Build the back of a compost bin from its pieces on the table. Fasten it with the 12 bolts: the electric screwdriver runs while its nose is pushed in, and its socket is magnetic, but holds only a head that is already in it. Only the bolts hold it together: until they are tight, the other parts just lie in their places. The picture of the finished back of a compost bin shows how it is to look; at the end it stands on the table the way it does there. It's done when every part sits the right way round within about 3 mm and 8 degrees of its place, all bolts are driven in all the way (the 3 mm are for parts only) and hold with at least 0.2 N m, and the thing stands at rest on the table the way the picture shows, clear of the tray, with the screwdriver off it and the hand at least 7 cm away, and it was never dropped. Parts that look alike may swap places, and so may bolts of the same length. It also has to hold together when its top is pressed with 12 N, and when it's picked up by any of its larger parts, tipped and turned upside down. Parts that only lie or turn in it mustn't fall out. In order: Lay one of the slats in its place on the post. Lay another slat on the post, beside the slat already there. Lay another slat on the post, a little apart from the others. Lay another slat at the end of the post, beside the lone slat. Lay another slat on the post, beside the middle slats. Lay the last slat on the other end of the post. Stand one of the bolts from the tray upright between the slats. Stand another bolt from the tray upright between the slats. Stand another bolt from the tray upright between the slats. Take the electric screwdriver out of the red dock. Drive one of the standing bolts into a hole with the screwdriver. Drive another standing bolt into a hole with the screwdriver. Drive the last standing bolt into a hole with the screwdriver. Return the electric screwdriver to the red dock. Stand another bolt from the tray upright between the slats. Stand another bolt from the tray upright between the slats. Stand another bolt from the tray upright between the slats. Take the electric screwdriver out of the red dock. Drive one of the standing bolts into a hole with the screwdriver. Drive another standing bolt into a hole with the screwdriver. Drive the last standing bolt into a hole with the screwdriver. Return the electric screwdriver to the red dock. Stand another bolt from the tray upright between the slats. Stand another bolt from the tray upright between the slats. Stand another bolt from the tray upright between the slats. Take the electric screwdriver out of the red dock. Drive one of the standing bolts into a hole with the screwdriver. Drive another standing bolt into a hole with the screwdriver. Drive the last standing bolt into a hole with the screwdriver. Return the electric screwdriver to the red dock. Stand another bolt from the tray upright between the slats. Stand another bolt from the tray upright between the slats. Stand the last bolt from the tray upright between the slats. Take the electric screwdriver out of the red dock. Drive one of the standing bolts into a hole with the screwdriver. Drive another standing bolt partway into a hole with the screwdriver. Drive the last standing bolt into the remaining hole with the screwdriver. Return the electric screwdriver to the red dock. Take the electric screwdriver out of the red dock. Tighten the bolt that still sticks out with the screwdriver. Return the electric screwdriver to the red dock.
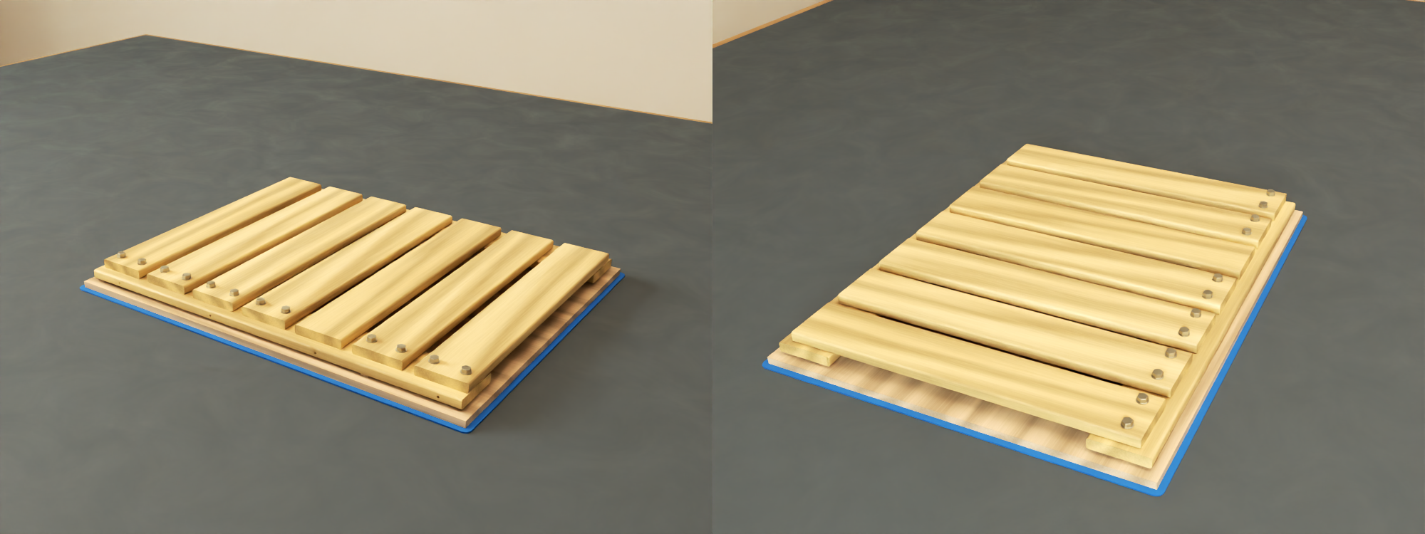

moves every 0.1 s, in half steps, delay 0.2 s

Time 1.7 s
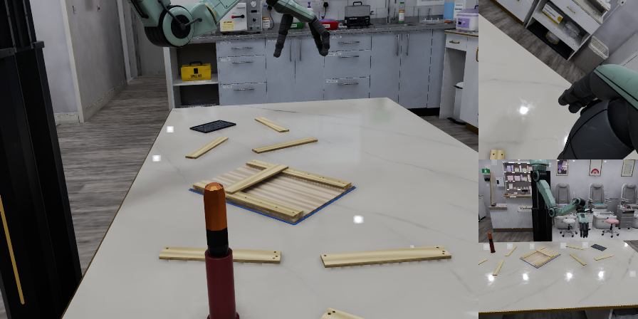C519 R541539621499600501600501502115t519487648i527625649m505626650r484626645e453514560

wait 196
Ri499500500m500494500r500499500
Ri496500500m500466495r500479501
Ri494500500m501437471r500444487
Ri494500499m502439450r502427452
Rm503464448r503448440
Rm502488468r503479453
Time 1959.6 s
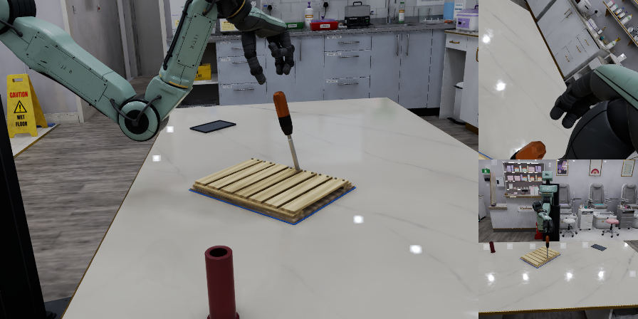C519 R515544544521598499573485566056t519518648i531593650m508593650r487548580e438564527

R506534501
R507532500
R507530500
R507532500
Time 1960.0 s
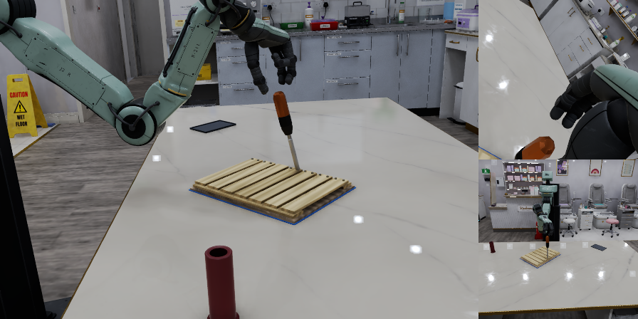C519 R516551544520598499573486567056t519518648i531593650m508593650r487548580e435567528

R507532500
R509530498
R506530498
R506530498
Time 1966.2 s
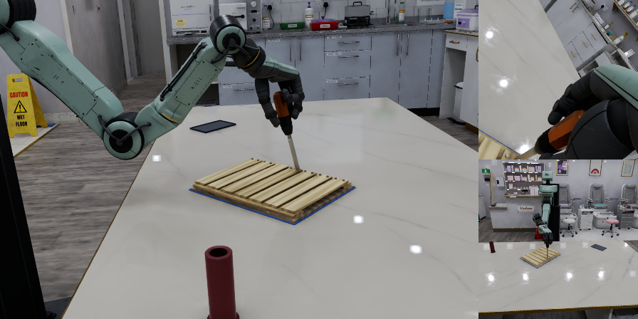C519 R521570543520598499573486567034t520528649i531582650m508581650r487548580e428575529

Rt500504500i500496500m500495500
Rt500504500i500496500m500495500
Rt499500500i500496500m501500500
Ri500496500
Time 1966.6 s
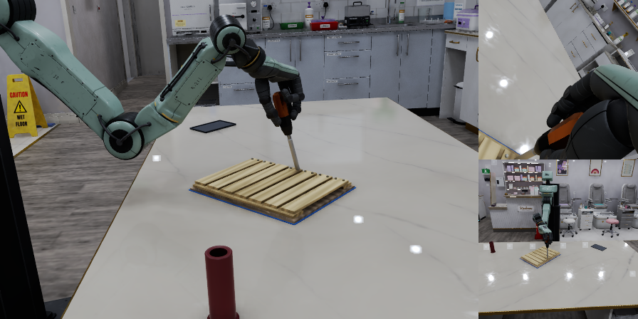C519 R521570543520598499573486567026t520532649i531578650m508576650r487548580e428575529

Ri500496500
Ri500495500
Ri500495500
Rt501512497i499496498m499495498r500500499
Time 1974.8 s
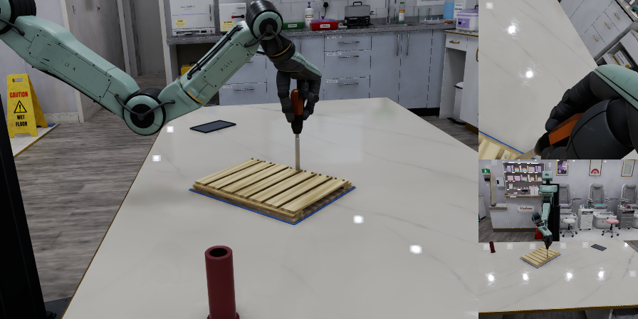C519 R529569543499600498574502567020t519535648i530572650m509575650r486552568e441560529

hold
hold
hold
hold
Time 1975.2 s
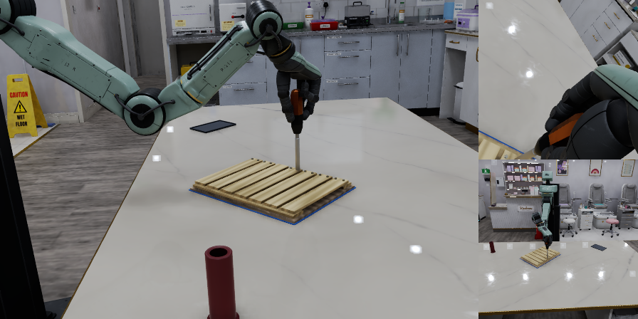C519 R529569543499600498574502567020t519535648i530572650m509575650r486552568e441560529

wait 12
Rm498479489
hold
hold
R500492500
R500482500
R497470500
R497466500
R500464500
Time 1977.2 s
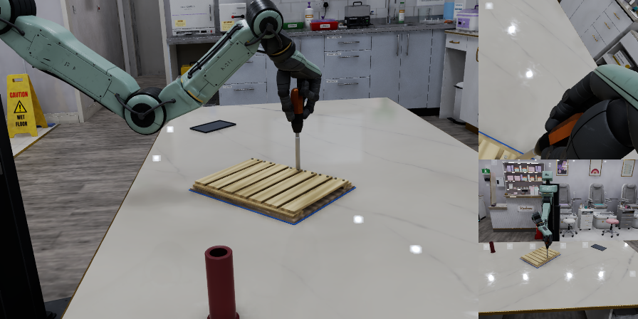C519 R529567543499600498574502567020t519535648i530571650m509575649r486552568e442559529

R500462500
R501462494
R501466479500504500500
R502472456501508502500
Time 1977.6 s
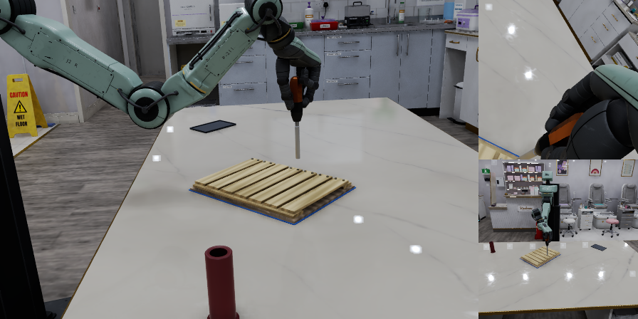C519 R529559543499600498574502567020t519535648i530571650m509575649r486552568e445555528

R503474428500510500500
R501478409500514500500
R496480402500516500500
R495480404500516500500i497482492
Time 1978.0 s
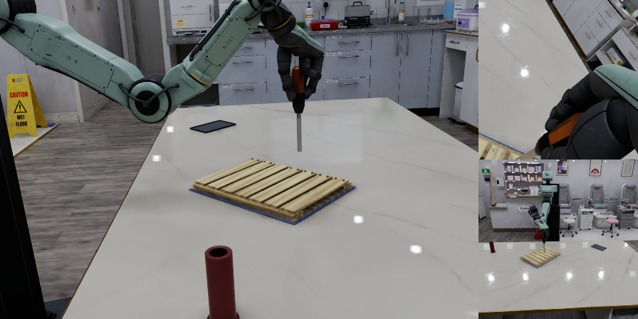C519 R530554531498600498578502562020t519535648i530571650m509575649r486552568e446551520

R492482403500516500500
R491484402500514500500
R488484401497514500500
R485486401497516500500
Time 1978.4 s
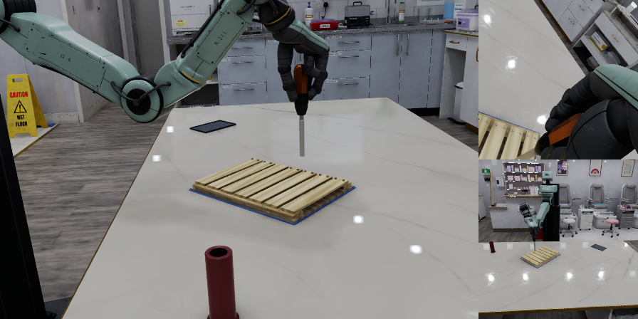C519 R528550510498600499585502552020t519535648i531571649m509575649r486552568e445548509

R481486402500516500500
R478484401500516500500i497482493
R473484402500516500500
R470486405499516498500
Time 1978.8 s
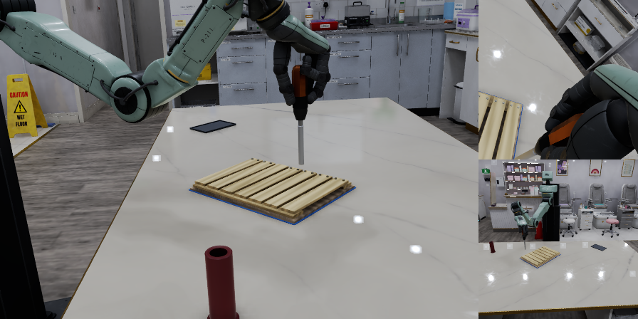C519 R525547487498600499591502542019t519535648i531571649m509575649r486552568e442545497

R469486406497516500500
R466484405498516501500
R463482408500514500500
R459482410500514500500
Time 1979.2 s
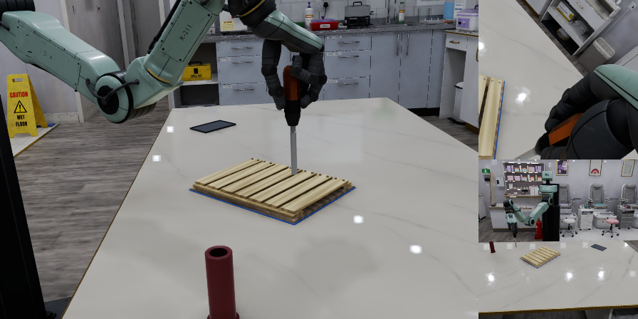C519 R518544466498600499595502530019t520535648i531571649m509575649r486552568e437542487

R459484410498516501500
R458486411497516500500
R453486412499514498500
R447486414500514500500
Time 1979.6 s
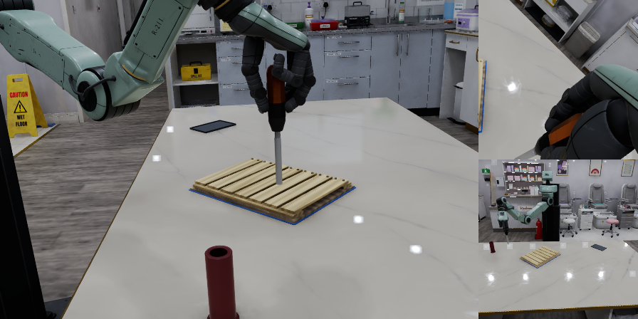C519 R509541446498600500598502519019t520535648i531571649m509575649r486552568e431538476

R446486416498516501500
R448488419498514501500
R453492418498512501500
R460494417499508498500
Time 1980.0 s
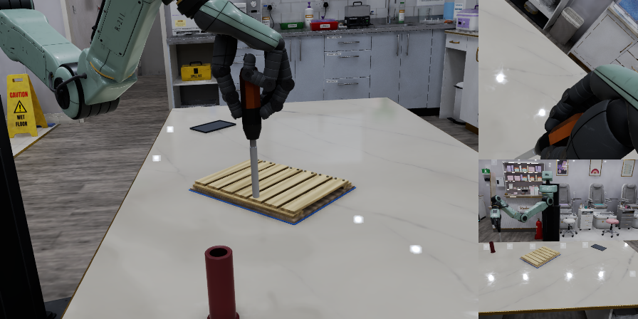C519 R498539426498600500600502507019t520535648i531571649m509575649r486552568e424534467

R470498417499504498500
R477502424
R485502444
R490502467
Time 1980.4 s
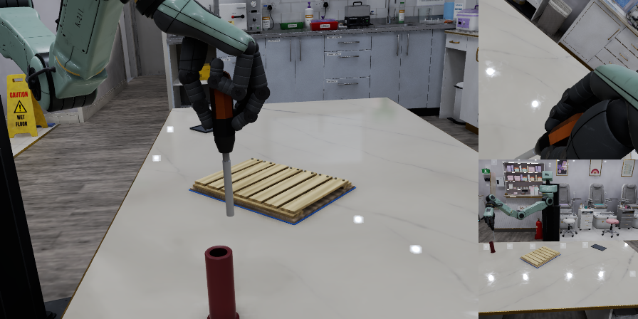C519 R490538408498600500600502502019t520535648i531571649m509575649r486552568e418526459

R496500485
hold
hold
R500498503
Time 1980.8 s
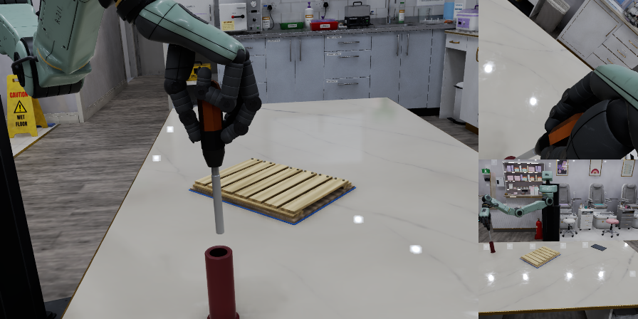C519 R488539401498600500600502502019t520535648i531571649m509575649r486552568e417523457

hold
hold
hold
hold
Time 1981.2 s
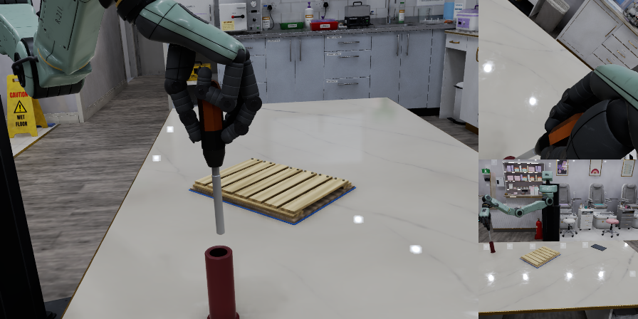C519 R488539401498600500600502502019t520535648i531571649m509575649r486552568e417524457

hold
Rt506538484
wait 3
Rt504538485
hold
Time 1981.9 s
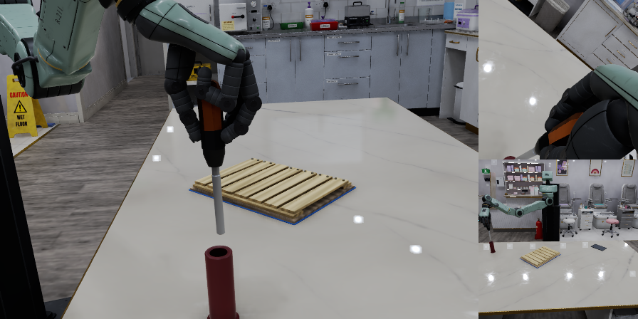C519 R488539401498600500600502502019t521535648i531572650m509575649r486552568e417524457

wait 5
R500502500t503538485
R497516500
R494532499500502500500
R495540496
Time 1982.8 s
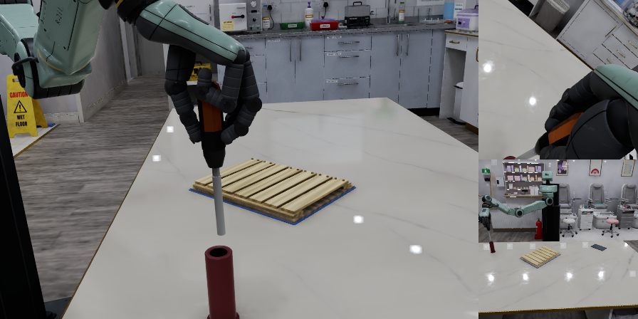C519 R487541401498600500600502502019t521535648i531572650m509575649r486552568e416525457

R496542498t503538484
R497544500
R498544501
R498542501
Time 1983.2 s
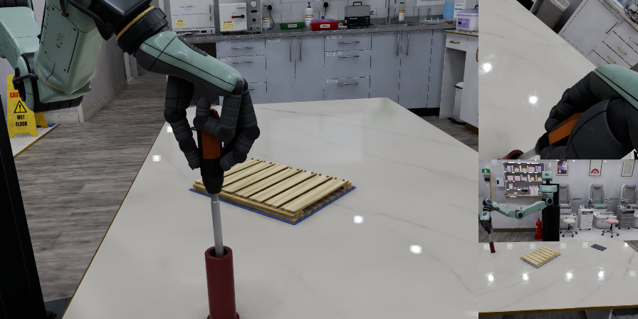C519 R487551401498600500600502501019t520535648i531571649m509575649r486552568e415531459

R498542501
R498544501
R500542503
R501536502
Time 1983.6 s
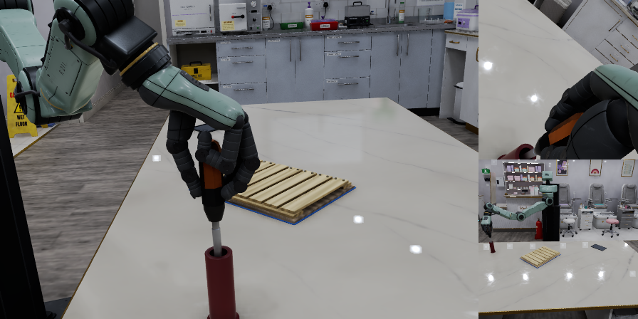C519 R486561401498600500600502501019t520535648i531571649m509575649r486552568e413537461

R500526500
R497512500
hold
hold
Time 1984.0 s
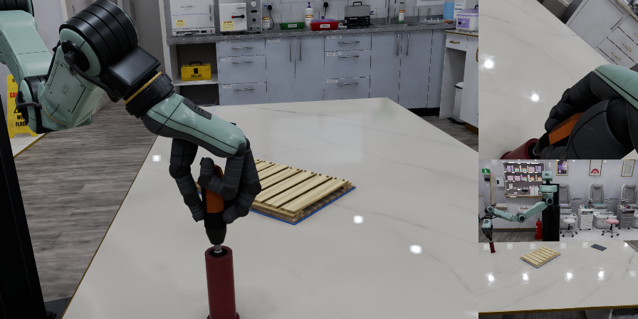C519 R486568401498600500600502501019t520535648i531571649m509575649r486552568e413540462

hold
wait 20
R500504503
R500512503
R501514502501500502500
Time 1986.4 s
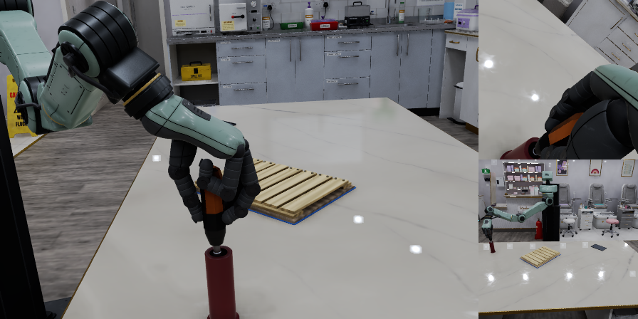C519 R486568401498600500600502501019t520535648i531571649m509575649r486552568e413541462

R501512502
R500510500
R500510500
R500508500
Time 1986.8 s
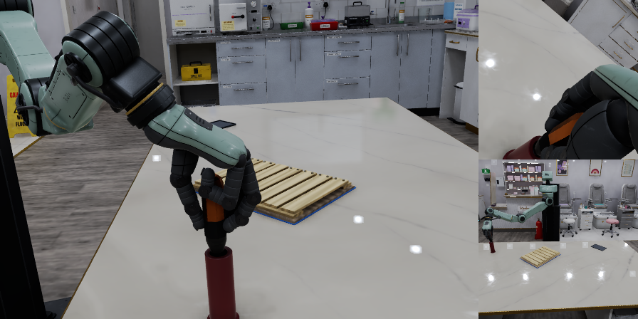C519 R486571401497600500600503501019t520535648i531571649m509575649r486552568e413541462

R498508501
R498504501
hold
R498500501
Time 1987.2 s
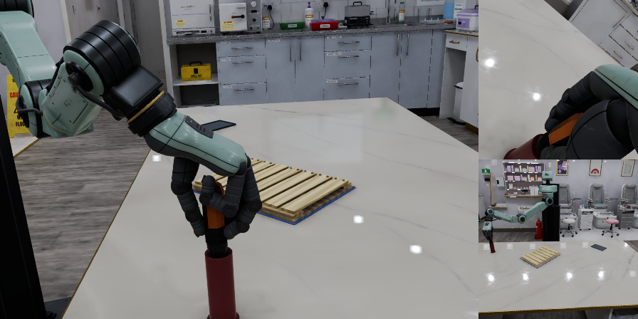C519 R487573401498600500600502501019t520535648i531571649m509575649r486552568e412542463

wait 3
R498500501t503533488i497485494m498482491
Rt501514496i499494498m499492497
Rt500499500i500501500m501500500
Rm501500500
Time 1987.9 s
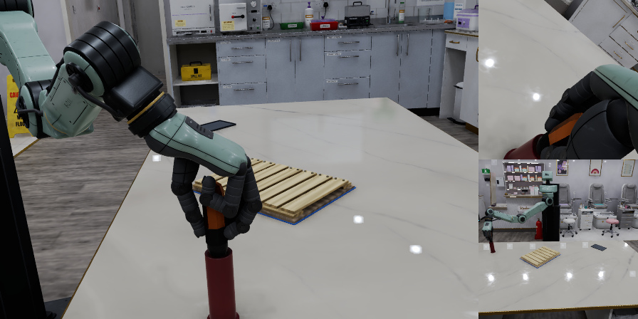C519 R487573401498600500600502501020t520535648i531572650m509575649r486552568e412542463

Rm500501500
Rt500500499i500501500
Rt500499500i500502500m500502500
Rt500495500i500508500m500505500r500499502
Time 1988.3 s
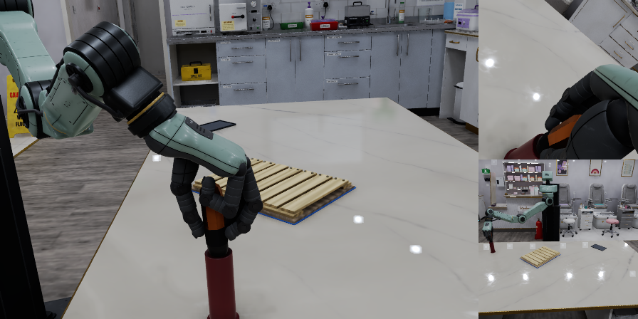C519 R486573401498600500600502501024t520532648i531574650m509577650r486552568e412542463

Rt500492500i499513500m500510500r501497507
R500500500t500491500i499513500m499512500r501497508
Rt500491500i500512500m499511500r501498508
Rt500493500i500508500m499507500r500499505
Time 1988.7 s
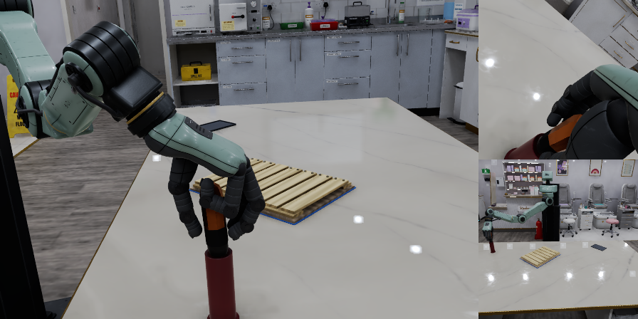C519 R486573401497600500600503501042t520525648i531586650m509587650r487549574e412542463

Rr500500503
Rm500501500r500500502
hold
hold
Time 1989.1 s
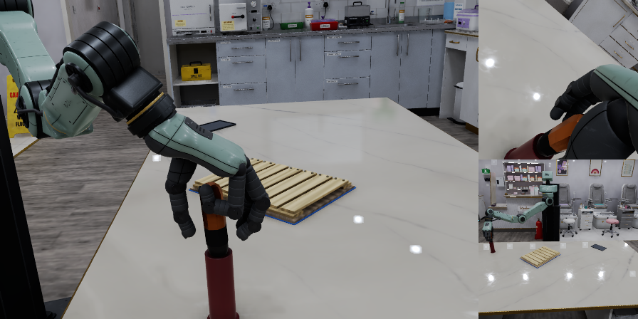C519 R486573401497600500600503501056t519518648i531593650m508594650r487548579e412542463

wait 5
R500498500
R500486500
R501470502
R501454502
R498444501
R498438501
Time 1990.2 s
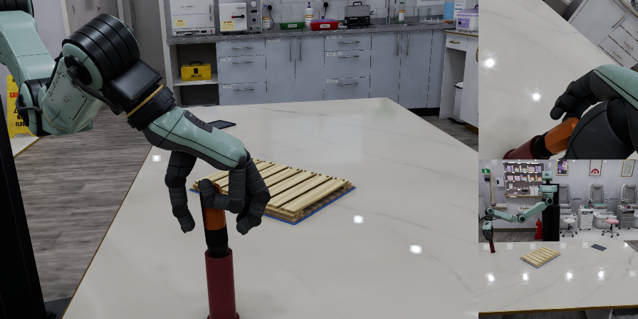C519 R486569401497600500600503501056t519518648i531593650m508594650r487548579e413540462

R500436500
R500436500
R500440503
R498452501
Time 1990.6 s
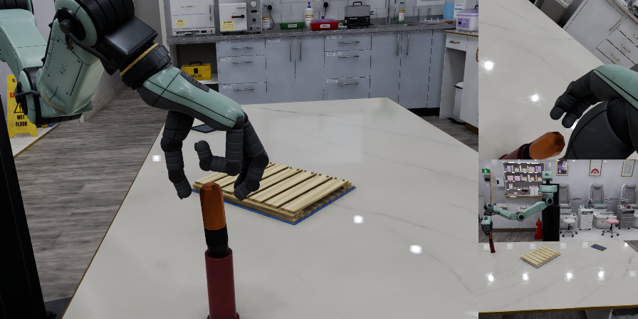C519 R486555401498600500600502501056t519518648i531593650m508594650r487548579e415533459

R500466500
R500482500
hold
R500500500
